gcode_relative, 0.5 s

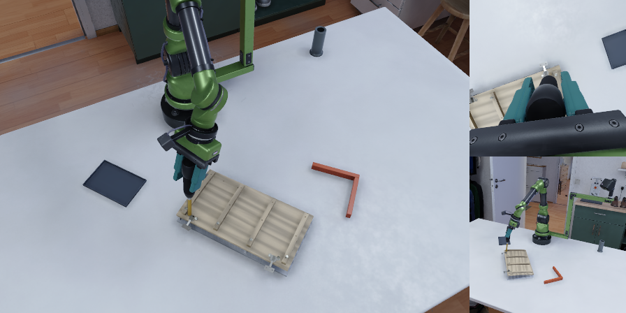R 356 -136 188, 15 -37 -92, -90 -43 2, 39. Camera 854 -260 967, -53 26 -81, 45 90 0

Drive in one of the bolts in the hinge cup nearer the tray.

G91 G1 X6.2 Y-12.7 Z1.1 A4.8 B2.2 C0.2 S0.1
